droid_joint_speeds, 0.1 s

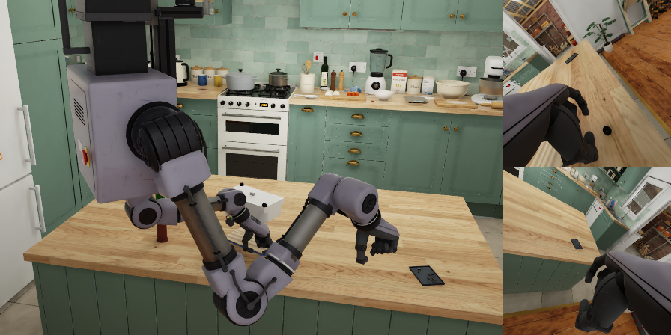R joints 13 16 120 23 -95 -3, 500 -300 313, 0 0 -100, 97 26 0, 17, tips 15 24 108, 23 69 110, 5 44 74, -11 40 66, -27 37 59. L joints 5 3 86 24 -60 -36, 489 235 60, -1 -1 -100, -87 50 0, 16, tips 15 -25 108, 23 -68 109, 5 -43 74, -11 -40 66, -27 -37 59. Torso joints 581. Base. Camera -232 -1058 901, 44 83 -33, 88 -47 1

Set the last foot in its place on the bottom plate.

[0.01, -0.01, -0.01, -0.01, 0.00, -0.01, 0.82, 0.000, 0.000, 0.000, 0.000, 0.000, 0.000, 0.000, 0.000, 0.000, 0.000, 0.000, 0.000, 0.000, 0.000, 0.000, 0.08, 0.00, -0.37, 0.08, 0.26, -0.15, 0.83, 0.000, 0.000, 0.000, 0.000, 0.000, 0.000, 0.000, 0.000, 0.000, 0.000, 0.000, 0.000, 0.000, 0.000, 0.000, 0.000, 0.000, 0.000, 0.00]
